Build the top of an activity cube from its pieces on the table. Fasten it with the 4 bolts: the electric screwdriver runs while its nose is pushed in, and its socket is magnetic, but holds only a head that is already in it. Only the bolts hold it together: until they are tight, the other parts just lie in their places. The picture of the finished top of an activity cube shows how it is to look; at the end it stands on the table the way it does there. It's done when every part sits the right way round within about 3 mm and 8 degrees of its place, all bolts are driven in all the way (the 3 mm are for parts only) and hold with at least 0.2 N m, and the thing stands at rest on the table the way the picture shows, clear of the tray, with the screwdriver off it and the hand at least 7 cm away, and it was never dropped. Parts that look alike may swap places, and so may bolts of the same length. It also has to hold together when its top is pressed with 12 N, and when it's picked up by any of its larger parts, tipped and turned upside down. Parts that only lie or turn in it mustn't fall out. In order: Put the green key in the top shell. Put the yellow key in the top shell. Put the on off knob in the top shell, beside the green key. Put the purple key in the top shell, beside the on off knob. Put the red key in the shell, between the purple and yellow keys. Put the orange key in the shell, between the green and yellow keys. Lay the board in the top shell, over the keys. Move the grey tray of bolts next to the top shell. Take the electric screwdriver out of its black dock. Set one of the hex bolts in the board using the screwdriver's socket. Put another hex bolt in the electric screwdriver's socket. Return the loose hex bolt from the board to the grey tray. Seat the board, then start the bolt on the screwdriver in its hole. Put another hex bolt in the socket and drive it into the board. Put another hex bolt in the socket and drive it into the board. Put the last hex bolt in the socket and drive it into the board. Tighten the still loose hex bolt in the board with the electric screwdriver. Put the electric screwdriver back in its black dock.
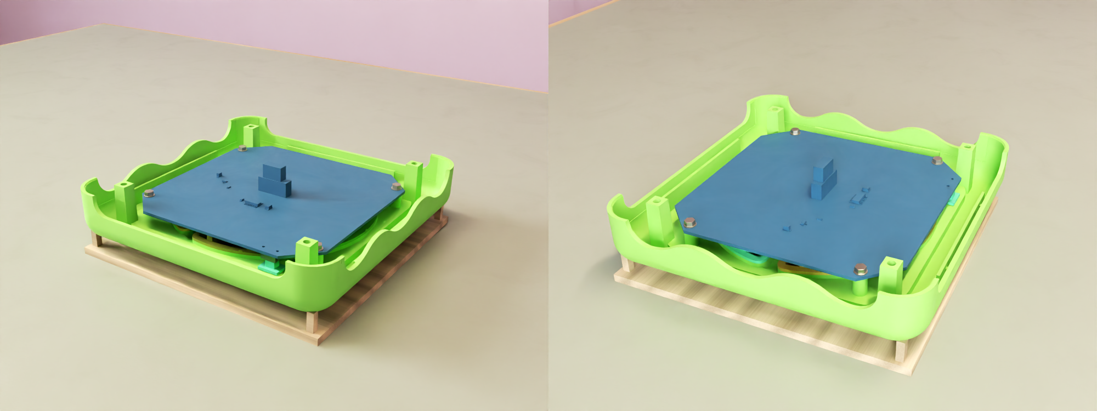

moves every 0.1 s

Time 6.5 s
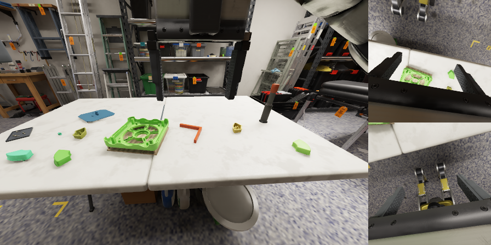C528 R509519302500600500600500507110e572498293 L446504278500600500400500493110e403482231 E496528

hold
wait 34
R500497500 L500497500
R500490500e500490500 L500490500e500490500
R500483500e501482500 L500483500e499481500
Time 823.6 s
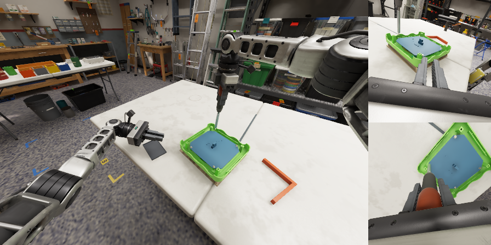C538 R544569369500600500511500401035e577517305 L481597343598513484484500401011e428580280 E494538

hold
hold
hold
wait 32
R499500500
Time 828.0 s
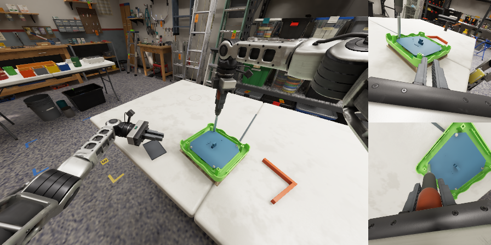C538 R542573369500600500511500401035e577517306 L481597343598513484484500401011e427579280 E494538

hold
hold
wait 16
L501500500
R500501500 L509501500500500503500
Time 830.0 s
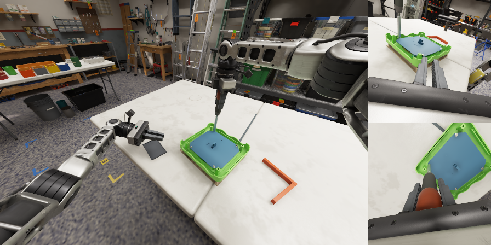C538 R542573369500600500511500401035e577517306 L482597343598513484484500401011e427579280 E494538

R500503500 L520502500501500508500
R500504500 L532504499502500512500
R500504500 L540505498503500516500
R500505500 L545505499503500518500
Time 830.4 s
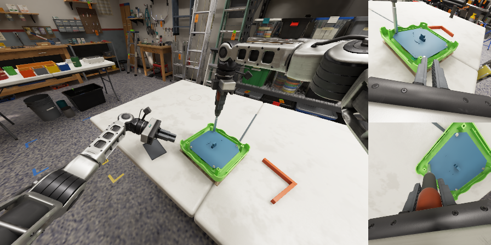C538 R542575369500600500511500401035e577518306 L497599342593533485484500401011e429581280 E494538

R500507500 L547505500503499518500
L547506500503499518500
L546507500503500518500
R500505500 L543509500503500517500
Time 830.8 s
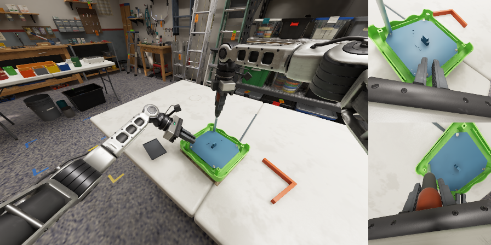C538 R542575369500600501511501401035e577519306 L518601343580558487484500401011e438577285 E494538

L539512500502500515500
L528516500502500509500
R501505500 L516520499501500504500
L506518500
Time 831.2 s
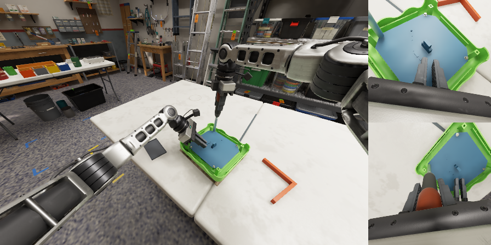C538 R543575369500600501511501401035e578519306 L528609342573567488484500401011e449574288 E494538

R500505500 L502511500
L500505500
R500505500
L500502501
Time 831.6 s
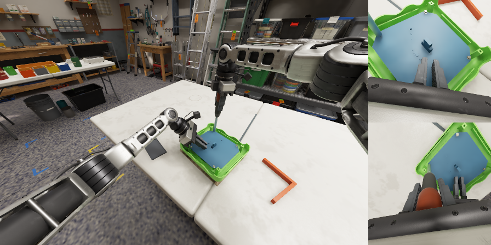C538 R543576369500600501511501401035e578519306 L528610342573567488484500401011e450575288 E494538

R500505500499500500500
hold
R500506500
hold
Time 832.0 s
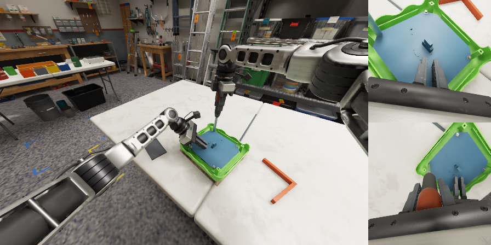C538 R543576369500600500511500401035e577519306 L529610342573567488484500401011e450574288 E494538

hold
hold
hold
hold
